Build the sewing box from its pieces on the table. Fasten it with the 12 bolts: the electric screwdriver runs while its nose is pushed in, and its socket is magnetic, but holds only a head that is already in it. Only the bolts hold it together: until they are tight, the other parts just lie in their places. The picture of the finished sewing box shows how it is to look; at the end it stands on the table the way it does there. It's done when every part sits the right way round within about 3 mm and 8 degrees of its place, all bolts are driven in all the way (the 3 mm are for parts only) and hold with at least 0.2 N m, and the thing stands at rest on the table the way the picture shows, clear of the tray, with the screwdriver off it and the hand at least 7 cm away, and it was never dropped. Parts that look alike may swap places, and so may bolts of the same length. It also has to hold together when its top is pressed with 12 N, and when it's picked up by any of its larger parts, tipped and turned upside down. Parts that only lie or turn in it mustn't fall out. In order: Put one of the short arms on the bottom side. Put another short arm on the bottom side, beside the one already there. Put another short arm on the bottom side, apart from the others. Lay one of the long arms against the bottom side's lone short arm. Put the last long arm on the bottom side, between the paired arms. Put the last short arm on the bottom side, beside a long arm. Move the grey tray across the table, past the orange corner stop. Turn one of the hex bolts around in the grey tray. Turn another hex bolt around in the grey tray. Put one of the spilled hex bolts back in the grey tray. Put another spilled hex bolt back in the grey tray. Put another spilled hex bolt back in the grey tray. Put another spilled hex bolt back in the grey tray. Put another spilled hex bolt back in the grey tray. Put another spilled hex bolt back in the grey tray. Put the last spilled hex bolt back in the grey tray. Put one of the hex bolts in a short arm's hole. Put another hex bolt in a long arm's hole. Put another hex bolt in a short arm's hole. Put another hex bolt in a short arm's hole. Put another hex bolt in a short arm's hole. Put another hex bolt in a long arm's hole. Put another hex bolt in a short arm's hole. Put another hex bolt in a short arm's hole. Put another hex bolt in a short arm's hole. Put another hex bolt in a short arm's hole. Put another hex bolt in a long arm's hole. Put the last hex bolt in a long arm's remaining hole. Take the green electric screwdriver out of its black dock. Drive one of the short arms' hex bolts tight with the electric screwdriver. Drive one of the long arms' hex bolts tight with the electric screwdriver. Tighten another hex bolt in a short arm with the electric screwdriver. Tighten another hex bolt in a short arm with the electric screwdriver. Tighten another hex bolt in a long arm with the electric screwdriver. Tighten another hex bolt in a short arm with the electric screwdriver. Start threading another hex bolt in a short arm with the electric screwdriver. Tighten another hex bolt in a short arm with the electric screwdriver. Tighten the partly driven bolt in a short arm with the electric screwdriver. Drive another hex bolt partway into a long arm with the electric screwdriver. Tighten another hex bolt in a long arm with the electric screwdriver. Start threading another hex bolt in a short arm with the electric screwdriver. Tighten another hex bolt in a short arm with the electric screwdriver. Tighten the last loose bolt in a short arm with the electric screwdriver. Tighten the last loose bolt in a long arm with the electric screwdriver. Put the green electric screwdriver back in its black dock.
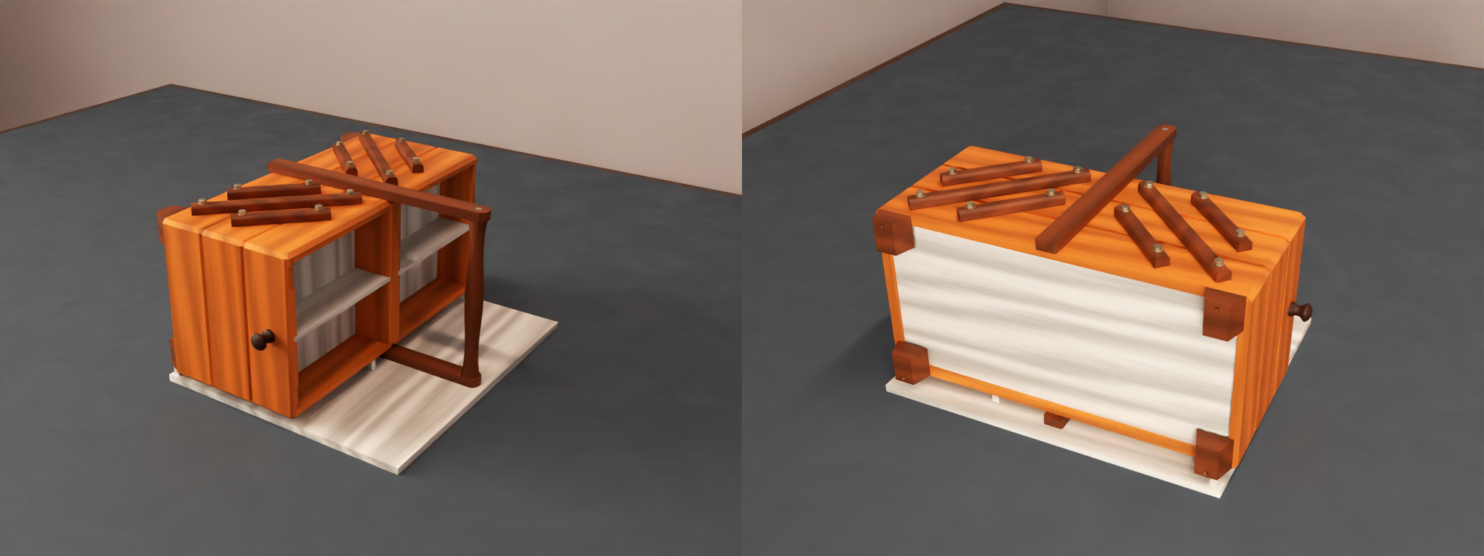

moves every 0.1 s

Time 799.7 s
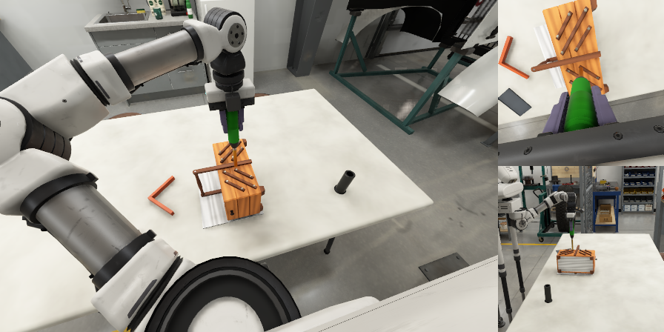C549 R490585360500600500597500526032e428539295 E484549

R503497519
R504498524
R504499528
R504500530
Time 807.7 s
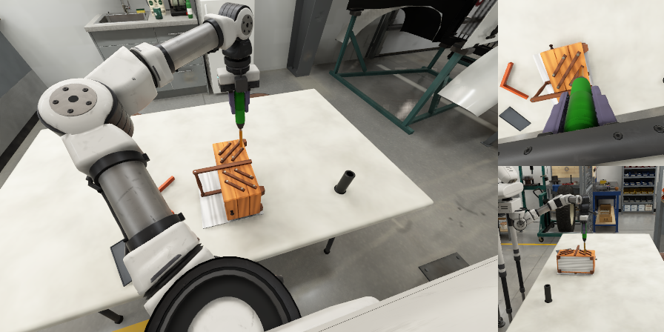C549 R494587386500600500597500526032e442542313 E484549

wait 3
R500499499
hold
R501499499
hold
hold
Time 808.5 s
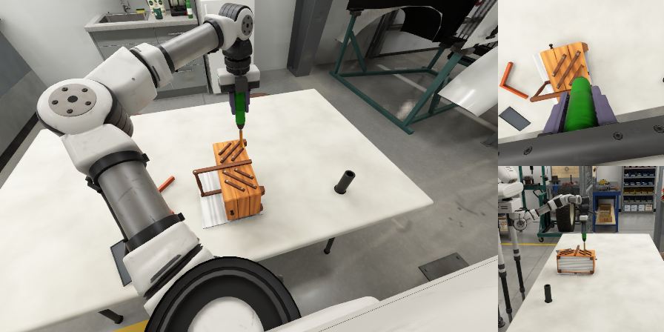C549 R494587385500600500597500526032e442542313 E484549

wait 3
R500500500
R500501499
R500502499
R499501500
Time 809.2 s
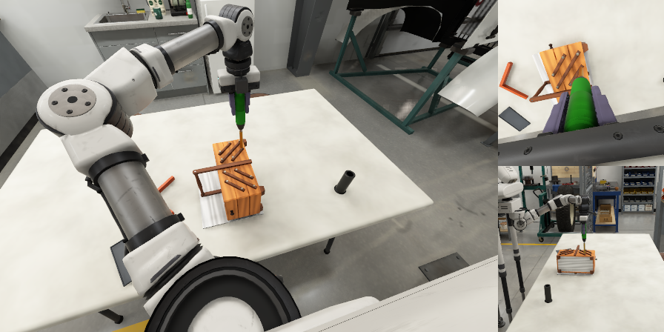C549 R494587385500600500597500526032e442542313 E484549

R500502501
R500503501
hold
hold
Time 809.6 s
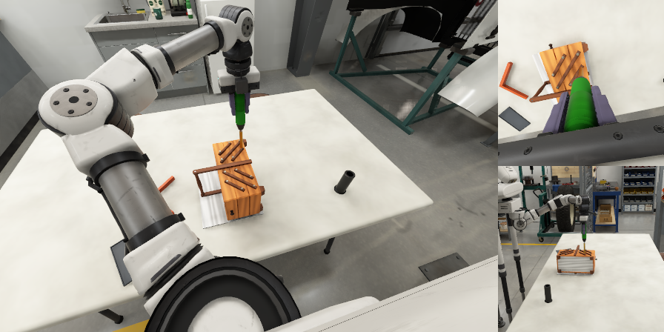C549 R494588386500600500597500526032e442543314 E484549

hold
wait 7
R500503500
R500504501
R500504501
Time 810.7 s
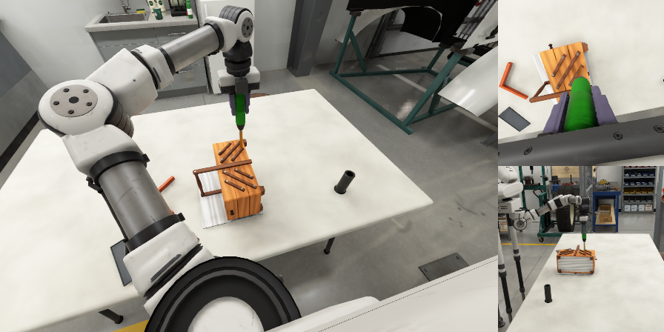C549 R494588386500600500597500526032e442543314 E484549

R500505501
hold
hold
hold
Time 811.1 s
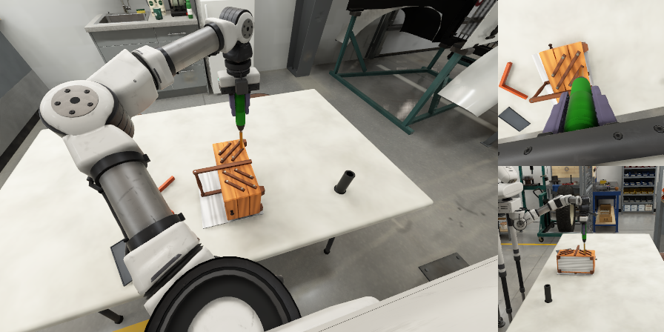C549 R494588386500600499597500526032e442543314 E484549

hold
hold
hold
hold
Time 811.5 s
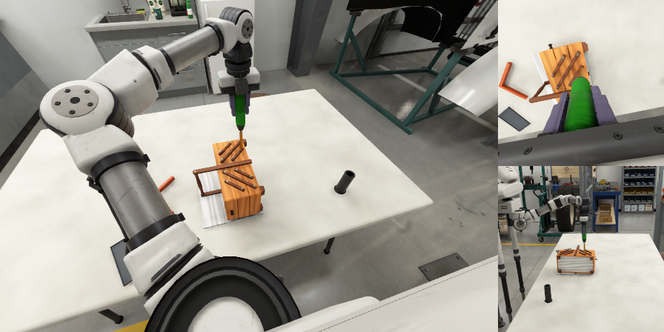C549 R494588386500600499597500526032e442543314 E484549

hold
hold
hold
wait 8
R500501501
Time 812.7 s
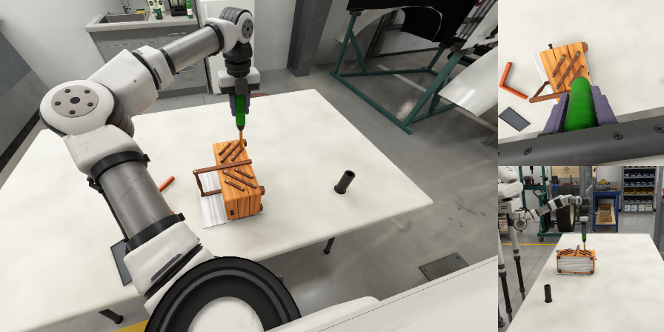C549 R494588386500600499597500526032e442543314 E484549

R500499501
R500498501
R500498500
hold
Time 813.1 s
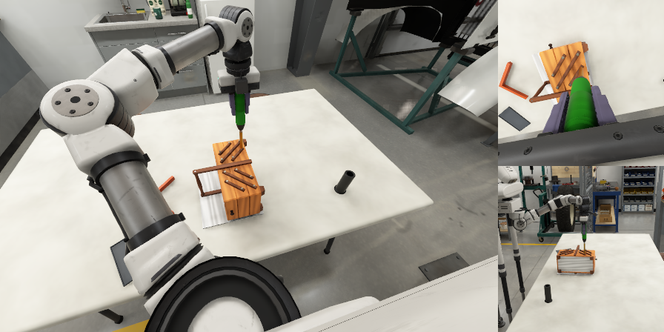C549 R494588386500600499597500526032e442543314 E484549

hold
R500498500501500500500
hold
hold
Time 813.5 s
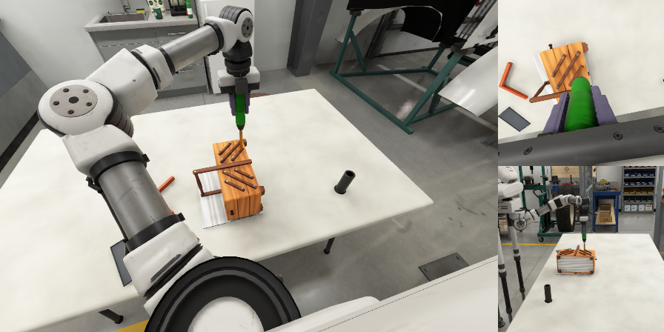C549 R494588386500600500597500526032e442543313 E484549

hold
hold
hold
hold
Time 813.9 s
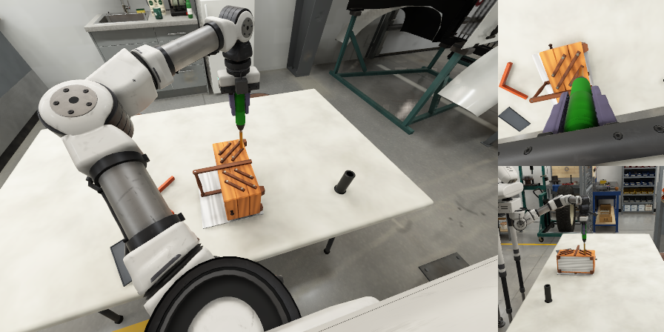C549 R494588386500600500597500526032e442543313 E484549

hold
hold
hold
hold
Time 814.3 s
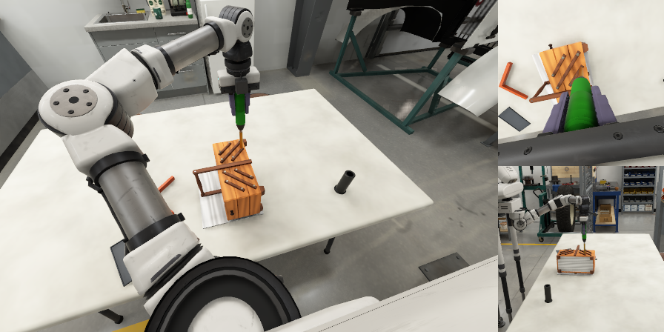C549 R494588386500600500597500526032e442543313 E484549

hold
hold
hold
hold
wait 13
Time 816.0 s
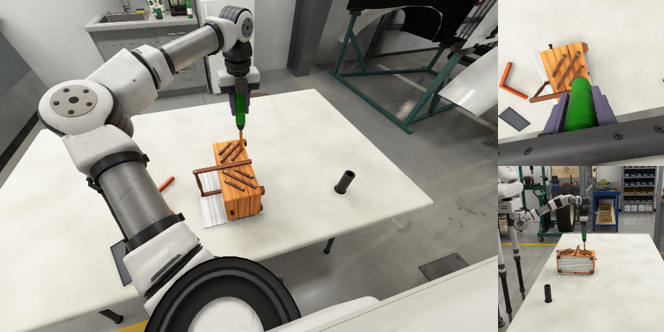C549 R494588386500600500597500526032e442543313 E484549

hold
hold
hold
hold
hold
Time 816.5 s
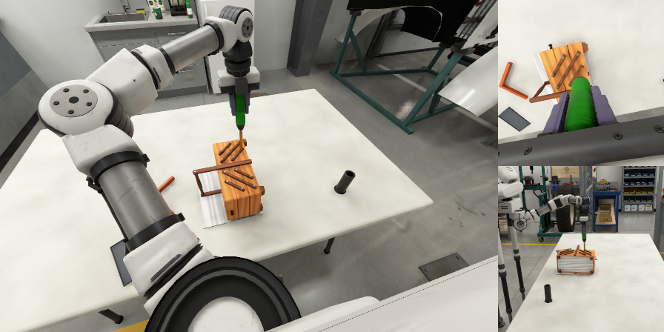C549 R494588386500600500597500526032e442543313 E484549

hold
hold
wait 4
R500496501
R500494501
